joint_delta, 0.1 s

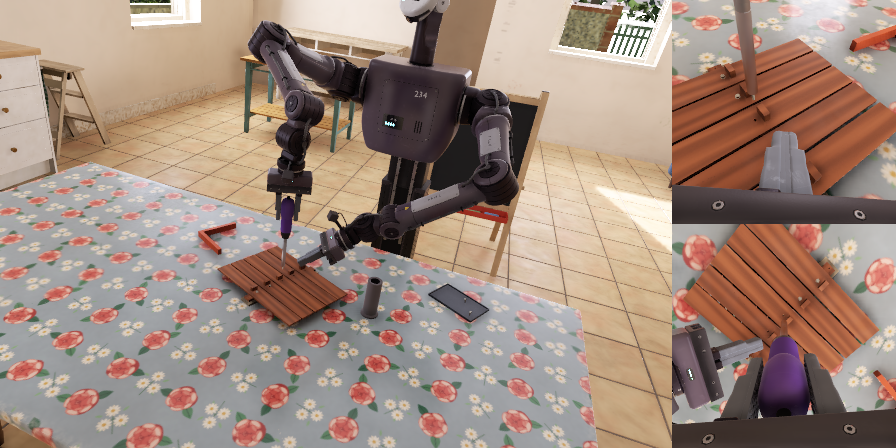R joints 117 31 -127 96 -66 20 -55, 516 -182 226, 0 0 -100, 45 -89 0, 35. L joints 70 17 -121 92 7 -21 -102, 459 -150 64, 40 -72 -57, -88 -48 -1, 0. Torso joints 760. Base. Camera 1495 277 781, -84 -28 -46, -37 92 12

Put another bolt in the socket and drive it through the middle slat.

R487499496501510488492465 L517490505492430524525500 B500500500
